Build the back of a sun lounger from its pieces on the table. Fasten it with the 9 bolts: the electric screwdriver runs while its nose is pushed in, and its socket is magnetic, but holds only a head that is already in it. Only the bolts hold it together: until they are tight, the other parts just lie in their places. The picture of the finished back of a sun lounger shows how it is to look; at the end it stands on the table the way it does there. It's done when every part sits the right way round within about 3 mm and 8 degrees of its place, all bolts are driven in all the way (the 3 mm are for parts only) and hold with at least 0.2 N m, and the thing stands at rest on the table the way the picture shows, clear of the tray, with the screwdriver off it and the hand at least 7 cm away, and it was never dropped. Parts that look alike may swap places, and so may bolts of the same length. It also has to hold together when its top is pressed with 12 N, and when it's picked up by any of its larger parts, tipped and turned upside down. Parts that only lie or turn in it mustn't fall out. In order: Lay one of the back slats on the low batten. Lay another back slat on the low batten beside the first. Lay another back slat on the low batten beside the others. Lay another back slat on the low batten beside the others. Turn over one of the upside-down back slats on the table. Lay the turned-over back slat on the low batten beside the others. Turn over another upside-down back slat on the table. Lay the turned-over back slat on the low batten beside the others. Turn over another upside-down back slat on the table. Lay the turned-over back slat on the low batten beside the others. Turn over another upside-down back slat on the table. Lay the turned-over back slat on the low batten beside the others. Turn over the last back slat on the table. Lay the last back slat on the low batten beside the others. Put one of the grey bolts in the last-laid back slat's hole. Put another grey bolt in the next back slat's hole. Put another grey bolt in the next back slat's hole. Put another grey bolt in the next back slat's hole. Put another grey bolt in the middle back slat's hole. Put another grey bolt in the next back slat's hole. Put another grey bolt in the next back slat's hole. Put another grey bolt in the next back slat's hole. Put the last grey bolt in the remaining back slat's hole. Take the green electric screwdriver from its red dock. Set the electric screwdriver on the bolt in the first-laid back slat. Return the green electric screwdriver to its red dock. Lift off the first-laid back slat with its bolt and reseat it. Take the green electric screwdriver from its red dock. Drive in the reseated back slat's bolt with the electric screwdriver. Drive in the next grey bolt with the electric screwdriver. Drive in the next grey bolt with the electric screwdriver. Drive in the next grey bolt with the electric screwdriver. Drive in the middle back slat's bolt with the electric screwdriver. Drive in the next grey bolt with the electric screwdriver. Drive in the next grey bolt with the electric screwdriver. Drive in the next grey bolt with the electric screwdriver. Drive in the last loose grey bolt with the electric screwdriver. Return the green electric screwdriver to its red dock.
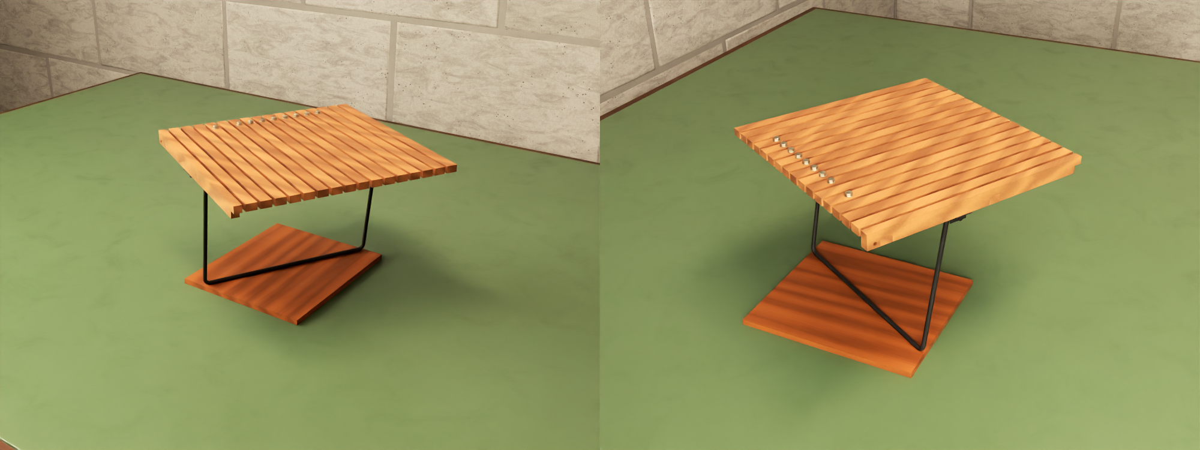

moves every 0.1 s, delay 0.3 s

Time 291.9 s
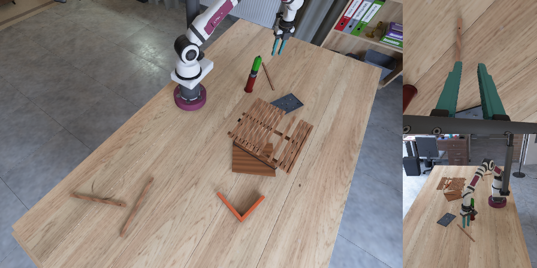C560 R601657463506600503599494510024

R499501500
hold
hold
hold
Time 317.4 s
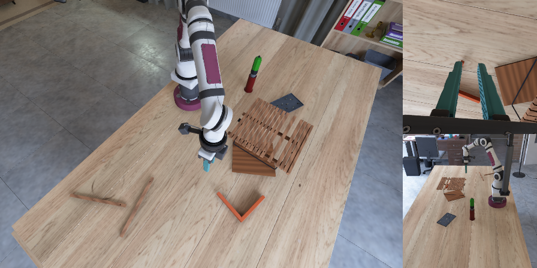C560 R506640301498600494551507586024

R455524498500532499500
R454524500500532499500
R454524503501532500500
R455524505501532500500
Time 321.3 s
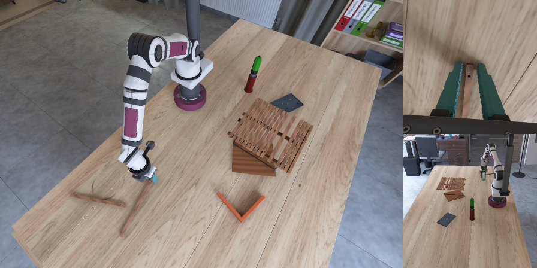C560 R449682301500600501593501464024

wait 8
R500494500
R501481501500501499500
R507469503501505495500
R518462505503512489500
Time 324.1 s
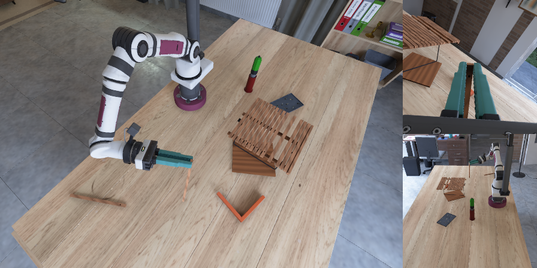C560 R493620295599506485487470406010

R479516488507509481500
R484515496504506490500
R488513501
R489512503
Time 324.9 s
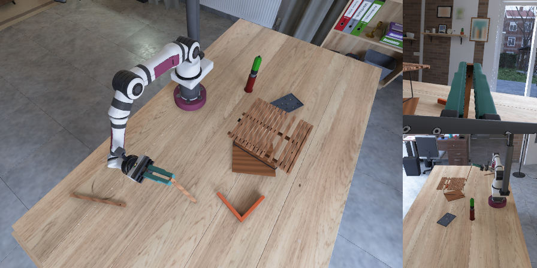C560 R477630286586466462459500409011

R479517512510500522500
R477519512512500527500
R475519511514500531500
R475520510516500534500
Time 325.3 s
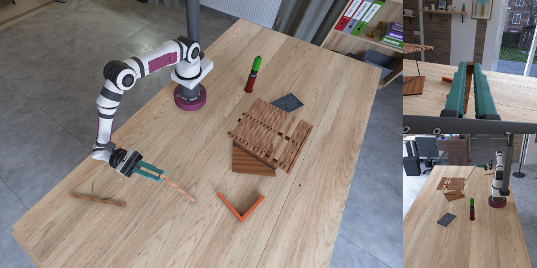C560 R469636291591489460459500409011

R477521510516500535500
R479522510516500535500
R481523509516500535500
R483524508516499536500
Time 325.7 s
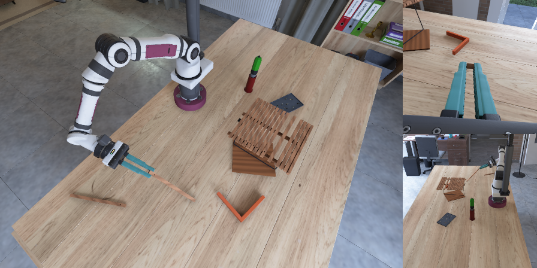C560 R458644296584540463459501409011

R485525507516499536500
R486526506516500536500
R488527505516500535500
R490528504516500534500
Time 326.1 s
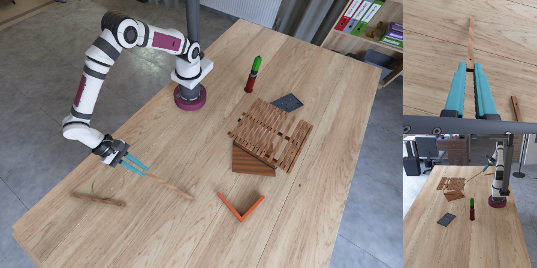C560 R450655300551583478459501409011

R492527503513499531500
R494525502510499525500
R497522502508500518500
R498519502506500513500
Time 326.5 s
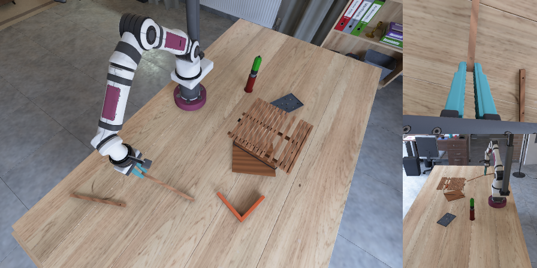C560 R444666302504600500458501409011

R499517502504500509500
R499515501503500506500
R499513501502500505500
R500510501502499504500
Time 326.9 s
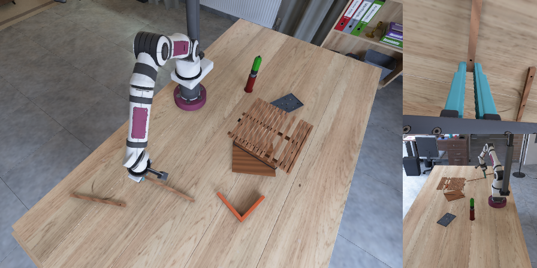C560 R443674302481598509458501409011

R500506501
R500503501
R500501501500500500511
hold
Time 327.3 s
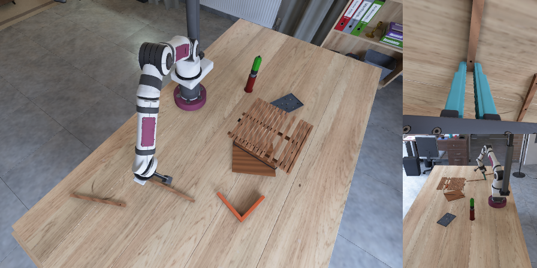C560 R442680303473595513459501409011

hold
hold
hold
hold
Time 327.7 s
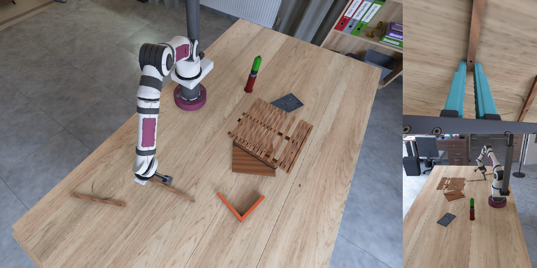C560 R442681303473595513459501409019

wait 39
R500498500
R501490499
R504480500500500499506
R510474503499500496500
R516473503497501491500
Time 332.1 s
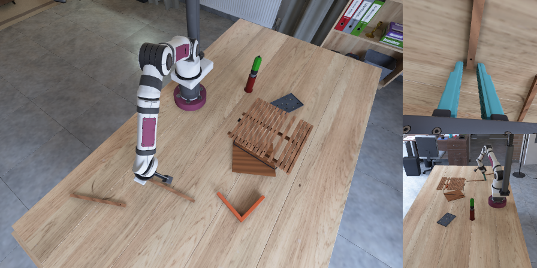C560 R442680303473595513459501409022

R522477494495501485497
R524481484493500482500
R518486483493500485500
R511491487495500491500
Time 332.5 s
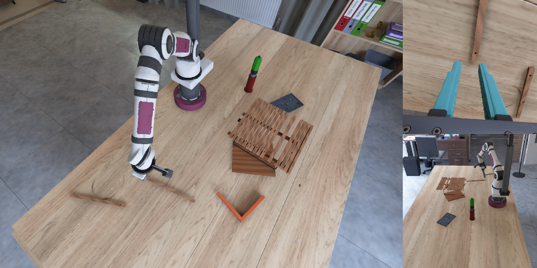C560 R448669303482598510459501409028

R506496493497500495500
hold
hold
hold
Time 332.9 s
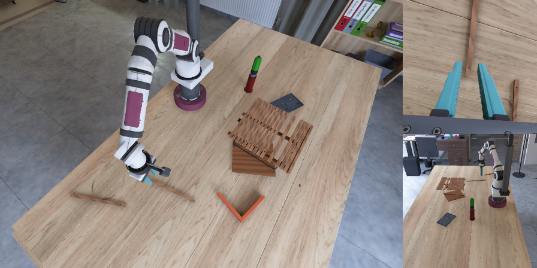C560 R455664297500600501459501409025

hold
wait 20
R500509500
R501522500
R501529500
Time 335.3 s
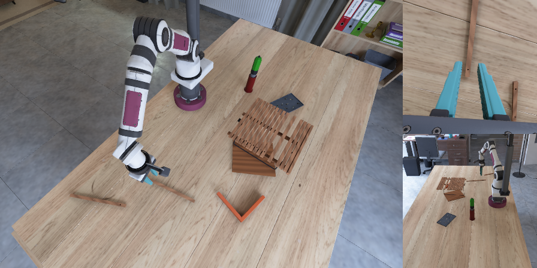C560 R455664297501600500459501409025

R501529500500501500500
R501523499
R501516499
R501511499
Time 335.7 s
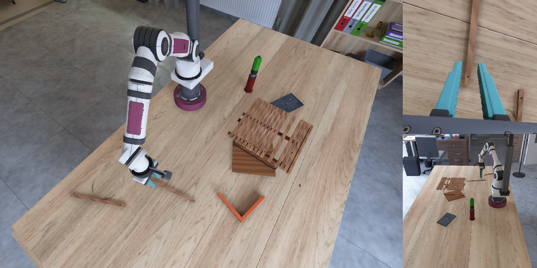C560 R455673297501600501459501409025

R501506500
R500503500
R500502500
hold
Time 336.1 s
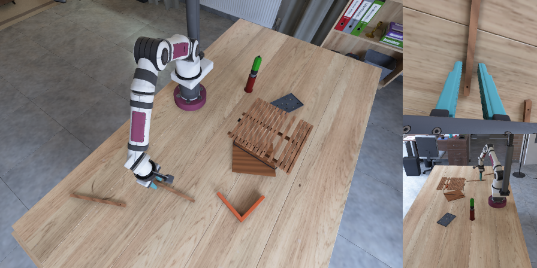C560 R456680297501600501458501409025

R500501500
R500500500500500500482
hold
R500500500
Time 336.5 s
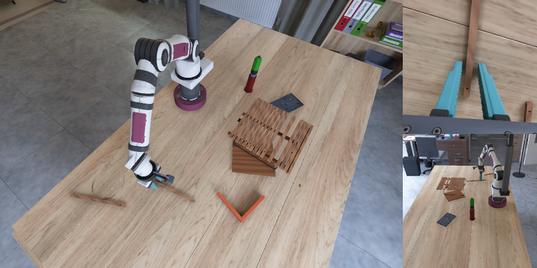C560 R456681297501600501458501409025

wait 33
R500500500
R501491499
R503478498499499500500
R512468491497495501500
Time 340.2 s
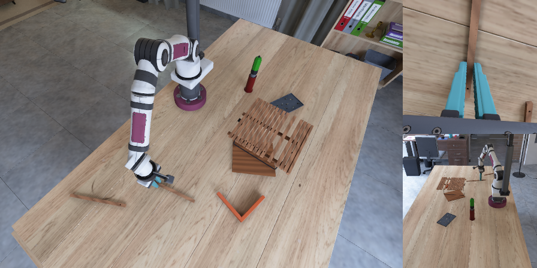C560 R456681297501600501458501409010

R523462482496491502500
R530461479495489502500
R533462481494488501500
R534462484494488501500
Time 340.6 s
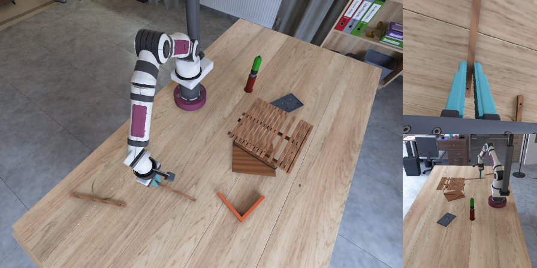C560 R458672295500600498461498408010

R535461486494488501500
R536460489494488501500
R536460491494488500500
R536460493494489500500
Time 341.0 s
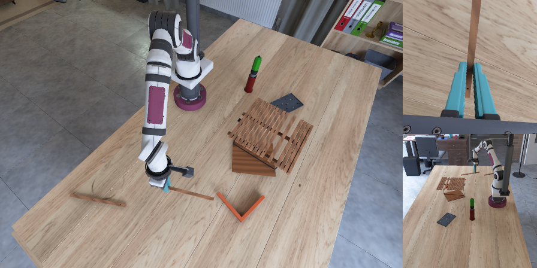C560 R472655287498599489478489403010

R536460495494489500500
R538462499494488500500
R540464502495487501500
R542469506497486501500
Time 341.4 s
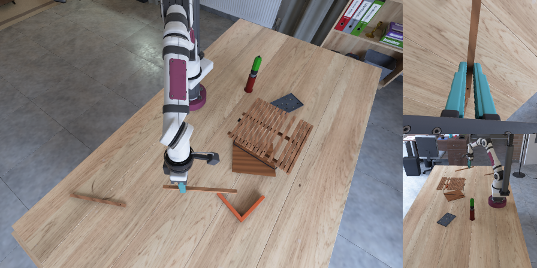C560 R486639283499598481494481402010

R545474509498485501500
R547482513499484501500
R549489517501484501500
R549498521503484502500
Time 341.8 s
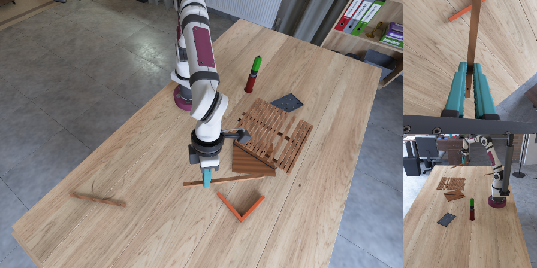C560 R505621283502596472515472405010

R548507524505483503500
R546514525507483503500
R544518526507484504500
R542520529507484505500
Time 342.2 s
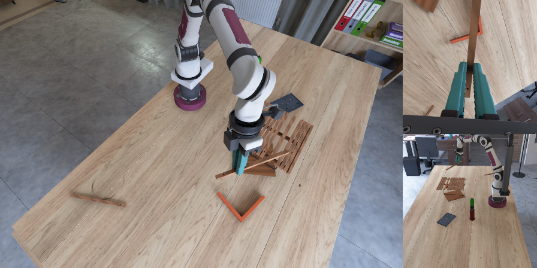C560 R526616290505596473538474412010

R540521533508484505500
R537522534508484505500
R535522534508484505500
R528521529506487505500
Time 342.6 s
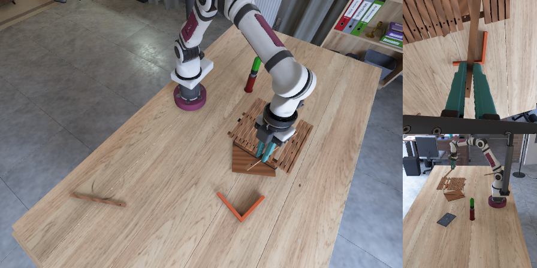C560 R546623302503599484561485422010

R518520520504492503500
R509515511503496501500
R503508504
hold
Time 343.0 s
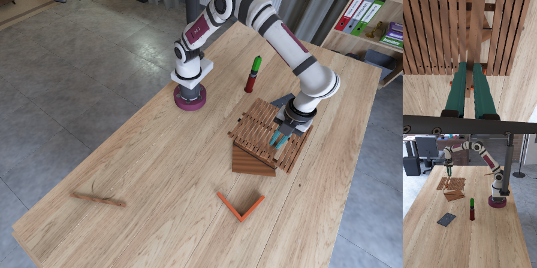C560 R561631316497600493578498437010

R500501500
hold
hold
hold
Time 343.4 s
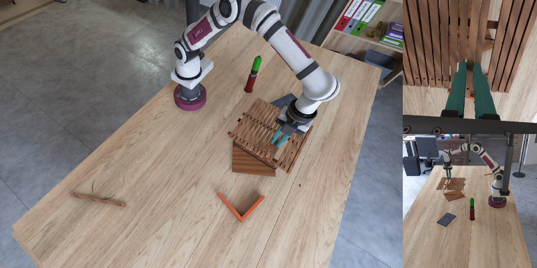C560 R563636319496600496580501440010

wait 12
R500500500500499500500
hold
hold
hold
hold
hold
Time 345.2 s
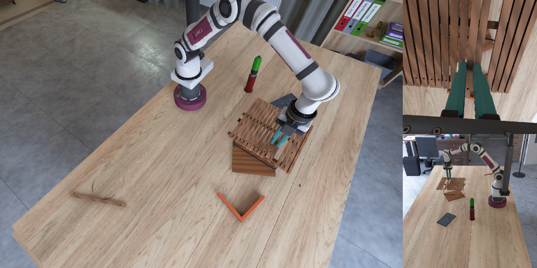C560 R563636319496600496580501440010

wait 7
R500501500
R500503500
R500504500
R500504500
R500504500
R500504500
R499503500
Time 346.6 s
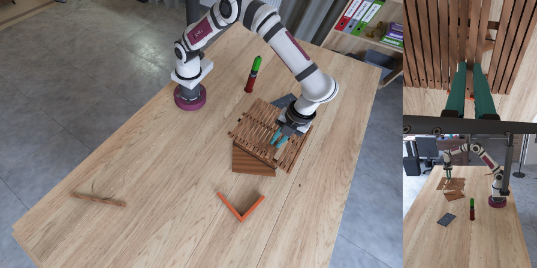C560 R563637319496600496580501440010

R499502500
R500501500
hold
hold
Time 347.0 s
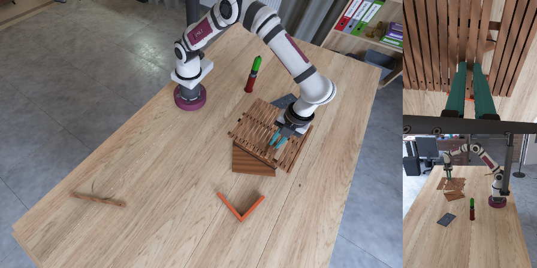C560 R563638319496600496580501440010

R500501500
hold
R500500500
hold
hold
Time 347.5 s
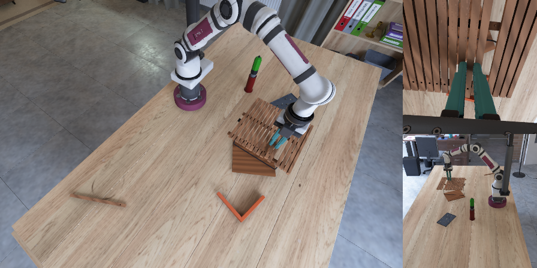C560 R563639319496600496580501440010

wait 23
R500500500500500500515
R500500500500500500507
hold
hold
hold
hold
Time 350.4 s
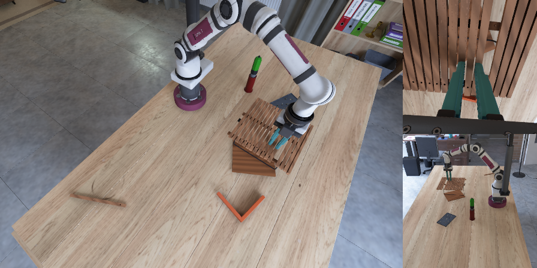C560 R563639319496600496580501440015

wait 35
R499497499
R496487497499501500500
R489480492498504501507
R474484484498507503500
R460489477497510504500
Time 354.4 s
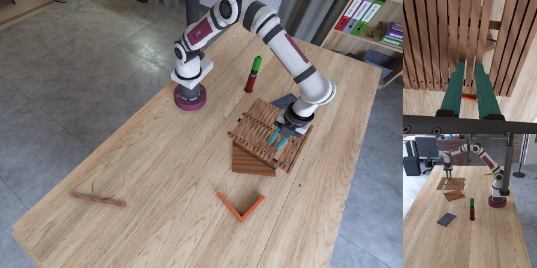C560 R563638319496600496580500440017

R454491474496512505500
R453492473496512505500
R453495473496512505500
R453498474496512506500
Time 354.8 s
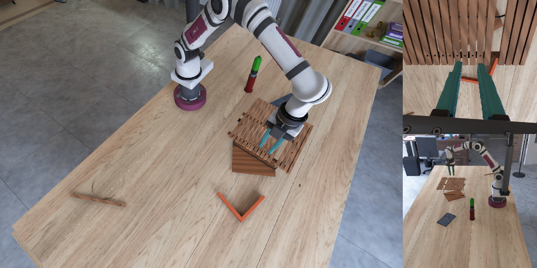C560 R552631312493599493574501433024

R454502475497512506500
R455505474497512506500
R456509472497512506500
R457513472497511506500
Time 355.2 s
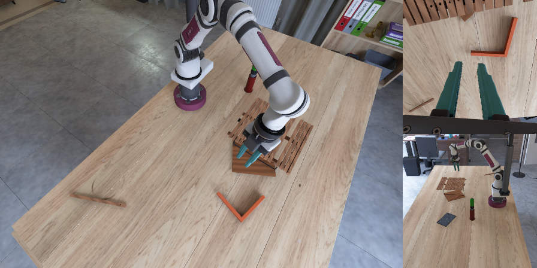C560 R529629299483598490559502419024

R458516473497511506500
R458517474497511506500
R457517476498510506500
R456518478498510506500
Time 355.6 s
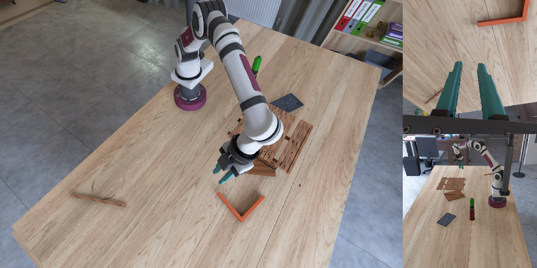C560 R510634288474596490543503410024

R454520481498510506500
R453520483498510505500
R453520485497509505500
R453522488498509506500
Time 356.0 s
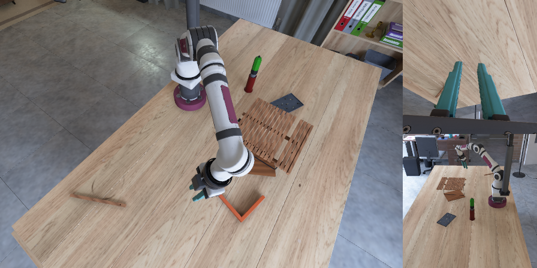C560 R491641278465593493528504404024

R453522492498510506500
R452521495498510506500
R452521497499509505500
R452522499499509505500
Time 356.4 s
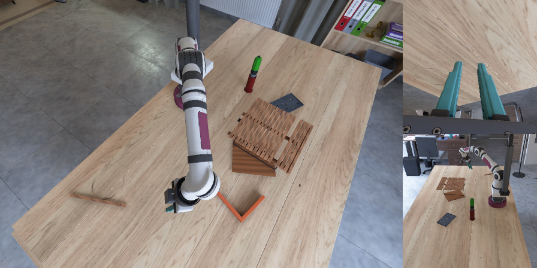C560 R471650272457590498513504401024

R452521502499509506500
R452521504499509506500
R453521506499509506500
R456520508499508505500
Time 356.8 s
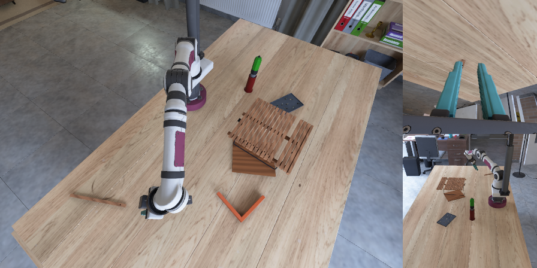C560 R450660272451587503498503400024

R466516507499506504500
R478511505499504503500
R490506502
hold
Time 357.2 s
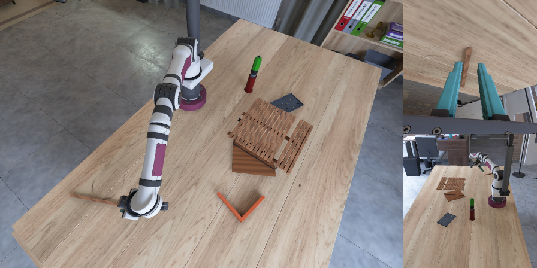C560 R430668275446584509485501401024

hold
R500500500
hold
hold
hold
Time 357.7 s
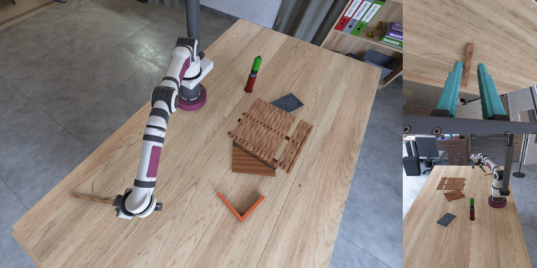C560 R426670276444583510483500402024

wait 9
R499503500
R499513500
R498521500
R498519500
R498514500
R499509500500500500500
